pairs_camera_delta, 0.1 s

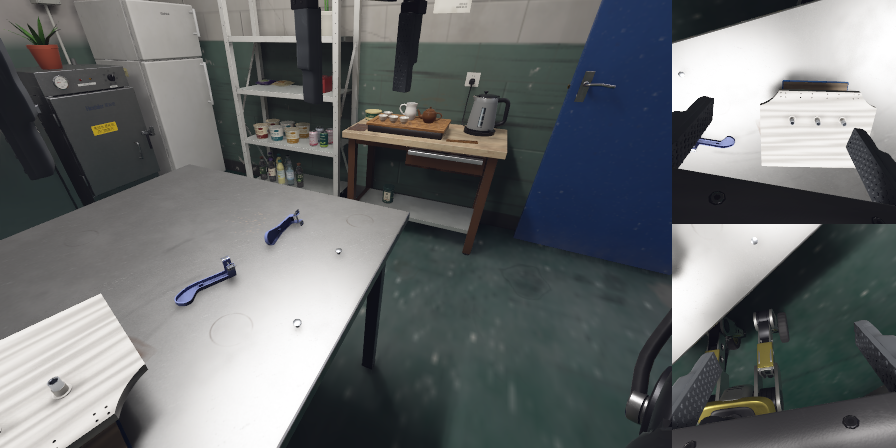R 27 -145 314, 0 85 53, 81 -31 50, 110. L -214 -20 134, 0 85 53, -80 32 -50, 110. Base. Head -32 32. Camera 1237, 0 -85 -53

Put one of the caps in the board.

R: position x=-17 y=+0 z=+0 rotation rx=+0.0 ry=-2.0 rz=-1.3 | L: position x=-9 y=+4 z=-7 rotation rx=+0.0 ry=-2.0 rz=-1.2 | base forward=+20 left=+1 turn_left=+6.3
